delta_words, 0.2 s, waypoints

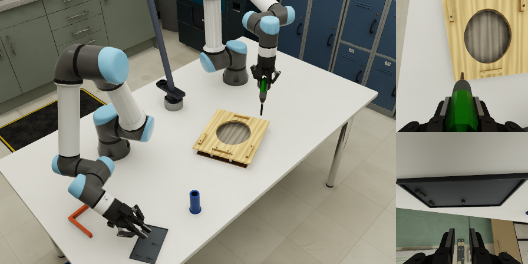R -228 1128 787, 77 58 -27, 34 0 94, 20. L 263 929 1398, 0 100 -2, -85 1 52, 30. Camera 1202, -2 65 76, 100 3 0

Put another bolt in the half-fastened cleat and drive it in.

R right 3 down 6 tipaway 0 L up 1 tipaway 0 close 12
